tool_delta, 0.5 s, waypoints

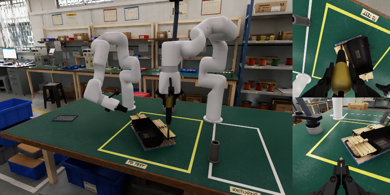R -163 445 1141, 90 42 -6, -7 0 -100, 2. L 107 287 826, 0 100 0, -100 0 4, 35. Camera 530, -1 30 95, 100 2 0

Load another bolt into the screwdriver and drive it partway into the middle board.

R500500500500500500498 L506500481500500500465
